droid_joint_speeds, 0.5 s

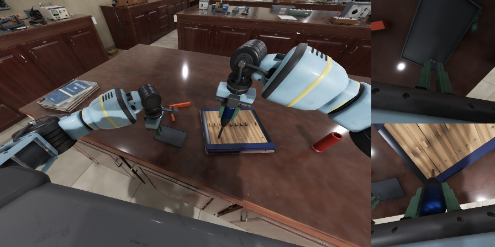R joints 117 19 -81 84 -93 98 -106, 550 -72 183, -1 0 -100, -17 -99 0, 35. L joints 89 39 -66 97 67 -96 -34, 526 213 39, 1 0 -100, -100 -7 -1, 11. Torso joints 383. Base. Head 12 50. Camera 199 15 522, 63 13 -76, 20 -98 0

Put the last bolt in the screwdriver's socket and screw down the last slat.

[0.00, 0.00, 0.00, 0.00, 0.00, 0.00, 0.00, 0.77, 0.12, 0.06, -0.17, 0.05, 0.10, 0.09, -2.03, 0.90, 0.000, 0.000, 0.000, 0.000, 0.00, 0.00]
